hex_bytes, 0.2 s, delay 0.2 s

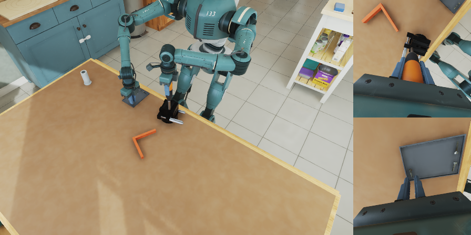R -257 982 936, 0 100 0, 55 0 84, 13. L -36 774 811, 0 100 0, 30 0 95, 36. Base. Camera 1019, 0 77 64, 100 0 0

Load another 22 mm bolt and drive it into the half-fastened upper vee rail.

800800800800800800E25800800800800800800C43800800800
